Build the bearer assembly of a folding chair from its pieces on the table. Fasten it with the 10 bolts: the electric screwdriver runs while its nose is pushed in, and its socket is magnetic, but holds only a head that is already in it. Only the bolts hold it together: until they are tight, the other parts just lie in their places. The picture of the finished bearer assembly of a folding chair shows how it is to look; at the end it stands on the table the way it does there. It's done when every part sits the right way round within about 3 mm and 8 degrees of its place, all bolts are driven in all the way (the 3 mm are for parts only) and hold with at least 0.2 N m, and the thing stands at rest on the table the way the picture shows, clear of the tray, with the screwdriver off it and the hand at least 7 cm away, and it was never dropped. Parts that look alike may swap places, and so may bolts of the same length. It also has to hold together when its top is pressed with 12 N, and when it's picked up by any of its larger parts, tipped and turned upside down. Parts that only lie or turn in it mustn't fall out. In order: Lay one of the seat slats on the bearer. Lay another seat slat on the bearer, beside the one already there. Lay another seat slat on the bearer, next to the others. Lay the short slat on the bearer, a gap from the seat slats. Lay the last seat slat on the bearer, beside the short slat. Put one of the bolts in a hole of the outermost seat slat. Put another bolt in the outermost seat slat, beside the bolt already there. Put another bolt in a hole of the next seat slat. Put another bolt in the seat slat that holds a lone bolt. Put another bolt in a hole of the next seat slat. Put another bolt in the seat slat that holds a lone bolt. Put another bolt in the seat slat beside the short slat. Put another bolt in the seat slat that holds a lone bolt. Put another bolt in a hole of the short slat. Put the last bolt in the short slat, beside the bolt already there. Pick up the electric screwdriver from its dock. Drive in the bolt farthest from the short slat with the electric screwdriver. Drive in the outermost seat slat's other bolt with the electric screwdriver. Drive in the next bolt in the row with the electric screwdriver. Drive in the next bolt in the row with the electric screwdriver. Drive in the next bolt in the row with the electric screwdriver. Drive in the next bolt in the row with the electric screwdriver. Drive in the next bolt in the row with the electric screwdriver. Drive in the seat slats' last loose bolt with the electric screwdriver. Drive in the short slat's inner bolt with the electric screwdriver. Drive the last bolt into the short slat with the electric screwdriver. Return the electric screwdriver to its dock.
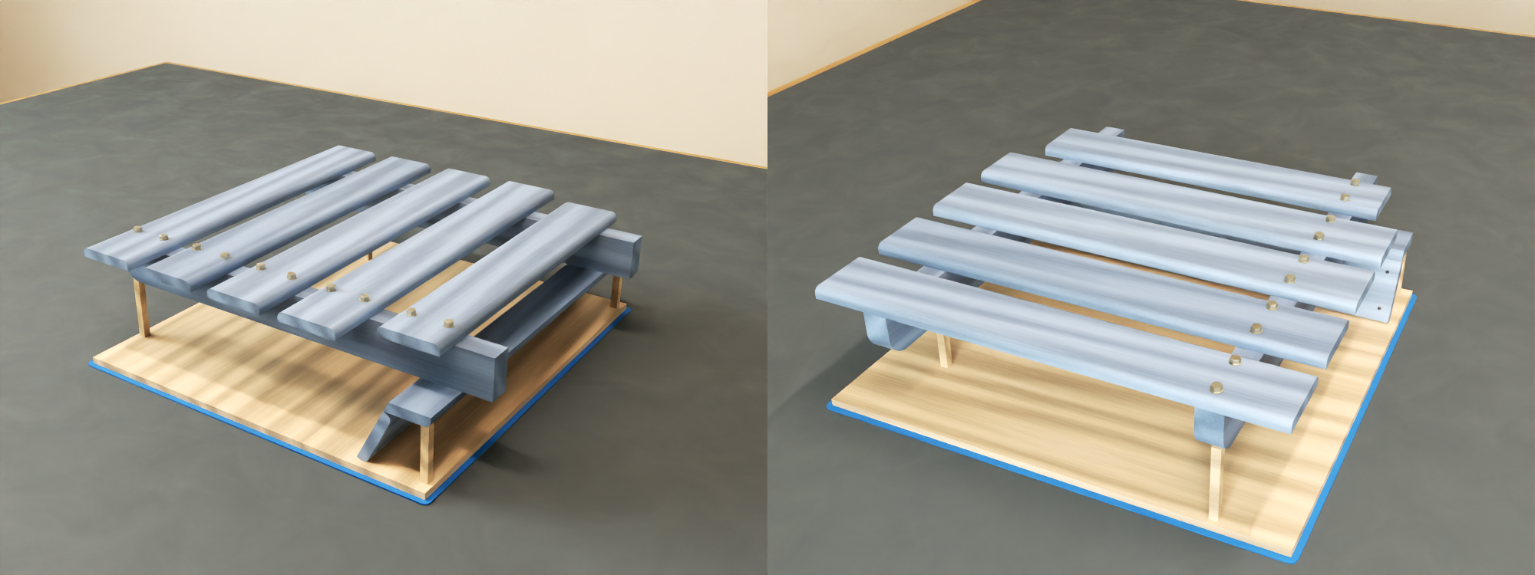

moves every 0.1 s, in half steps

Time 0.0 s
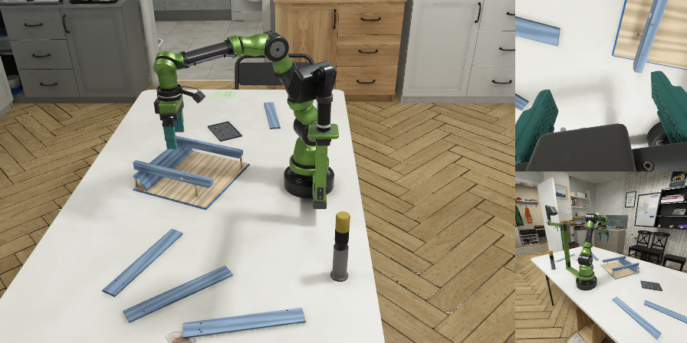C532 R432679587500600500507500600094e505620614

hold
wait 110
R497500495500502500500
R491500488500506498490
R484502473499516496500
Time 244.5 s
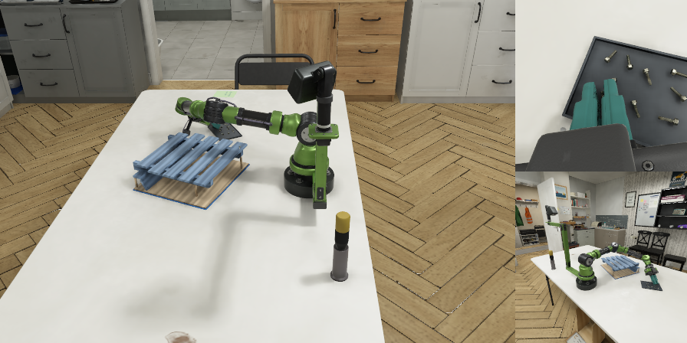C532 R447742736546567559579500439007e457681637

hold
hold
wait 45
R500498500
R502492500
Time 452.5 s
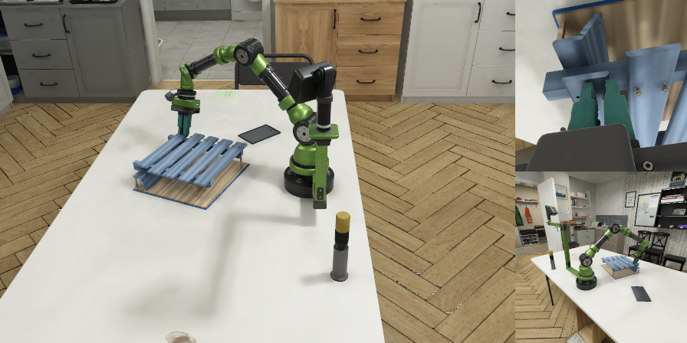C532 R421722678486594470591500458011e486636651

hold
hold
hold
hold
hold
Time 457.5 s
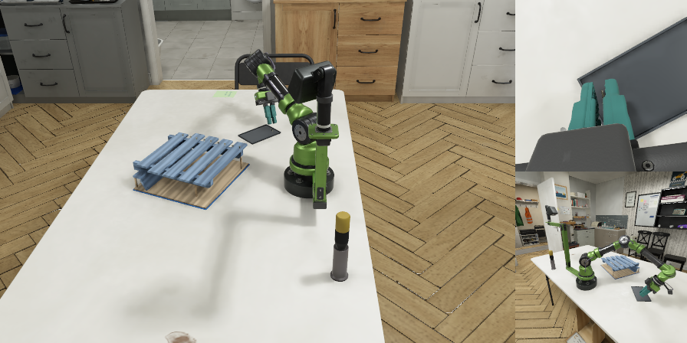C532 R504736724516587453405500468010e492656679

R500500500
hold
hold
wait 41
R502496502502496500500
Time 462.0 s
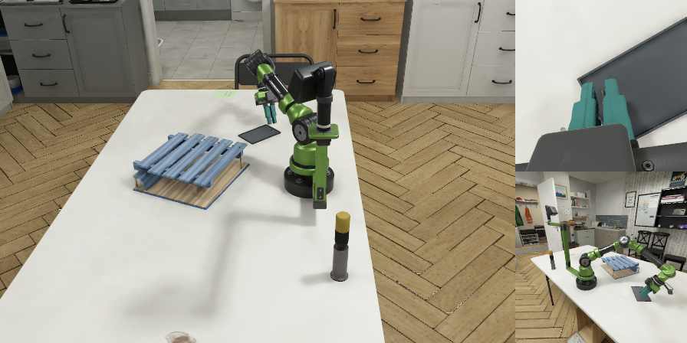C532 R504736724516587453405500468010e492656679

R505494503504492501505
R507494505511484504500
R509494504516474507503
R508496507519464510500
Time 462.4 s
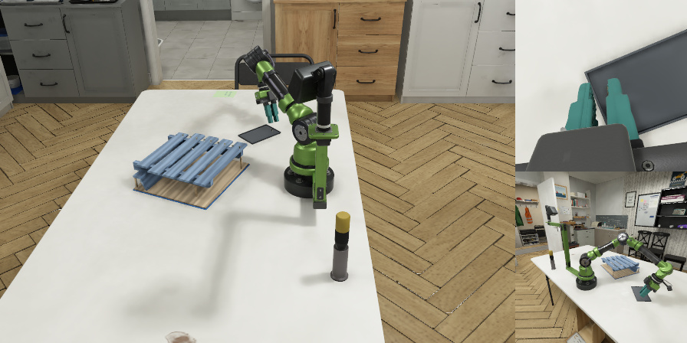C532 R506734725519591463412500453014e491651676

R506498507521458512500
R506500507521454514500
R504500507520452516503
R501500506516452517500
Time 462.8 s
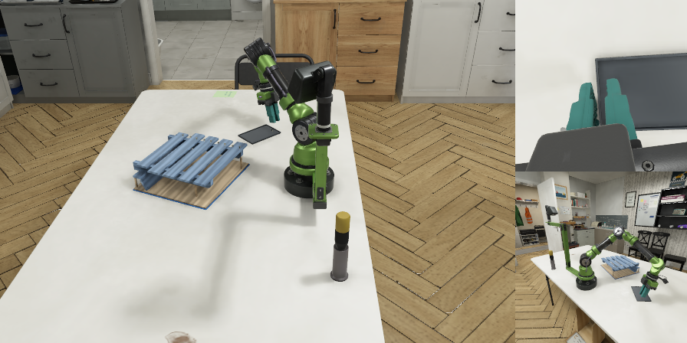C532 R507734726517597484433500426014e493642668

R501500506514450516505e533460481
R503500505512450516500
R503500504507450515500
R503500504505448513500
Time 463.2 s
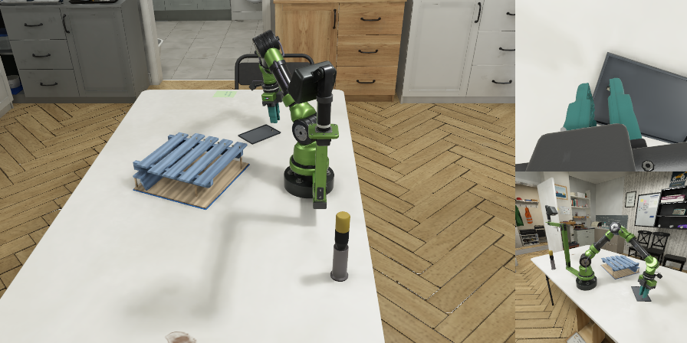C532 R507735727511599495460500408018e500634665

R503500504505448513503
R502502502502448512500
R502502500500448508500
R502502502499448506500
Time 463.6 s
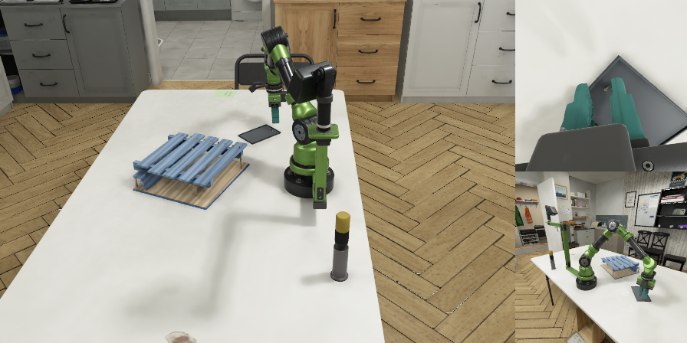C532 R508735728503600500499500400021e506631665

R504504501499448506500
R506506501501454504500
R506506501500464502504e501502504
R506508499500476500500
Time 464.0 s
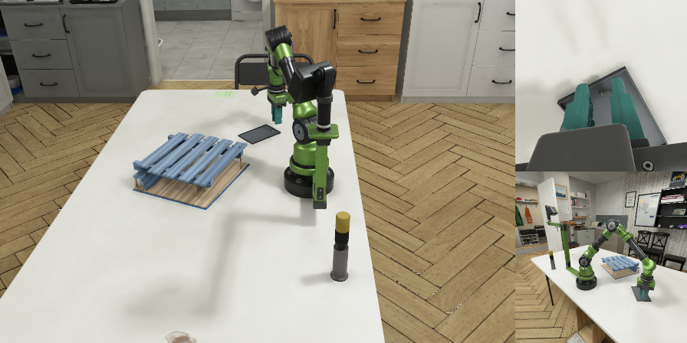C532 R509736728500600500534501406022e510631666

R504508499500486500500
R504506501500494500497
hold
R500500500
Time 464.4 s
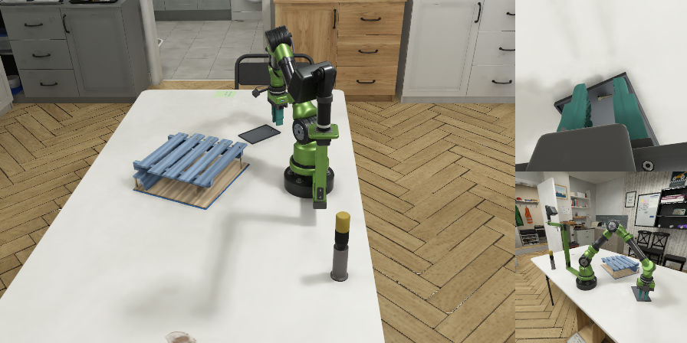C532 R509737728500600501538501408025e510631667

R500500500500500500507
hold
R500500500
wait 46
R498502498
R493504497
R487510495
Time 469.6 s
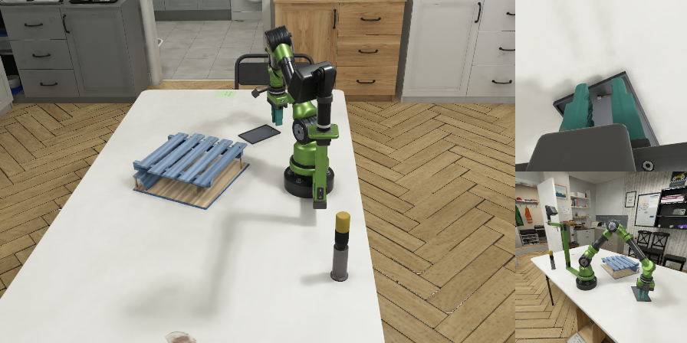C532 R509738728500600501538501408022e509631667

R482514494500502500500
R478516492
R475518489
R479518490
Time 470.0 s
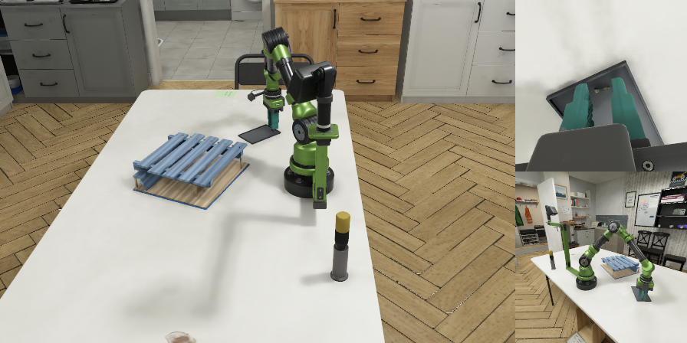C532 R504741726500600500538500407022e507632667

R486516493
R491514496
R495512497
R498508500
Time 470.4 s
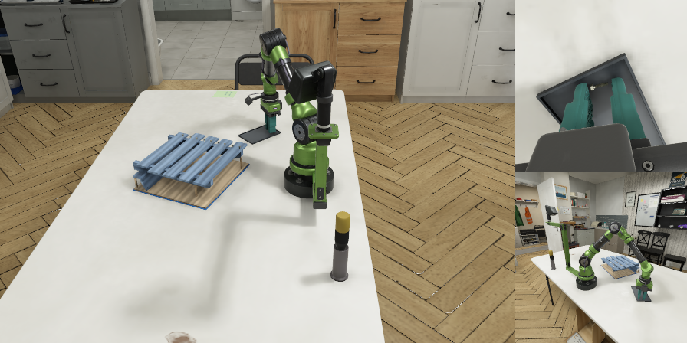C532 R502744725500600501538501407022e505633668

hold
R500502500
R500502500500502500478
R500500500
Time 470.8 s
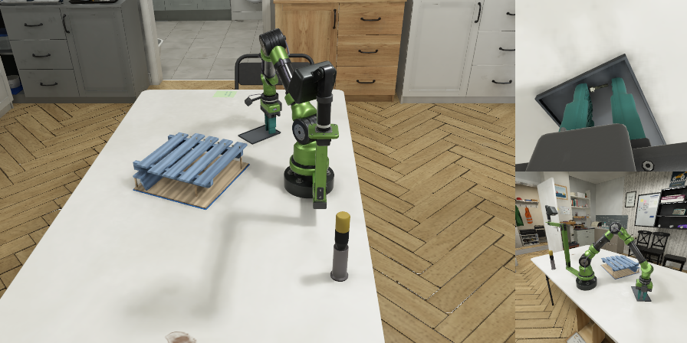C532 R502745725500600500537500407022e505634668

hold
hold
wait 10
R500498500500498500500
R500494500
